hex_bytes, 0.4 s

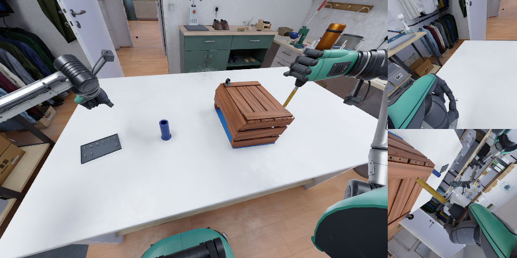R 308 153 431, -46 12 88, -87 14 -47, 0, tips 35 64 103, 20 38 68, 6 36 68, -9 32 64, -22 31 61. L -324 327 413, 15 95 29, 90 -1 -43, 0, tips 18 -39 106, 19 -52 108, 7 -44 64, -10 -42 57, -21 -41 52. Base. Head -14 37. Camera 1244, 3 74 68, 100 -4 0

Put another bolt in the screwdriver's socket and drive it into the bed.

581AE09C9867812804FFF800800800800800800800800800800800800800800800A4174856C77B8D0C4BFFF800800800800800800800800800800800800800800800800800800800800
